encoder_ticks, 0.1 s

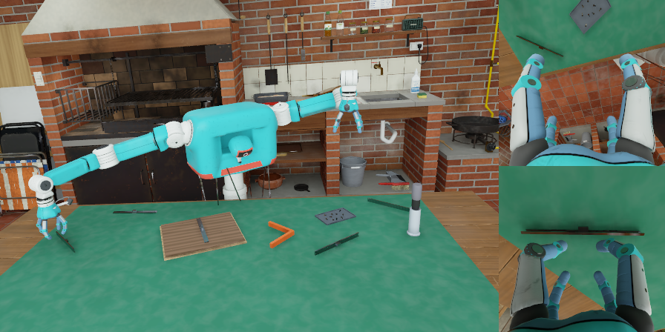R joints -28 76 34 44 79 -85 -33, 80 -852 826, 0 0 -100, 88 -47 0, 60, tips 0 -37 123, 36 0 123, 0 37 123, -37 0 123. L joints 79 80 -43 98 -75 115 -49, 424 390 1113, 0 0 -100, -1 -100 0, 126, tips 0 73 123, 73 0 123, 0 -73 123, -73 0 123. Torso joints 403. Base. Camera 1702 -710 1543, -85 40 -33, 45 89 -7
1728,2908,2433,2544,2951,1077,1671,60,0,-37,123,36,0,123,0,37,123,-37,0,123,2948,2963,1554,3167,1192,3355,1488,126,0,73,123,73,0,123,0,-73,123,-73,0,123,403,0,0,2048

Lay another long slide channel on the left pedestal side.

1682,2867,2451,2626,2947,1096,1720,60,0,-37,123,37,0,123,0,37,123,-37,0,123,2948,2963,1554,3167,1192,3355,1488,126,0,73,123,73,0,123,0,-73,123,-73,0,123,403,0,0,2048
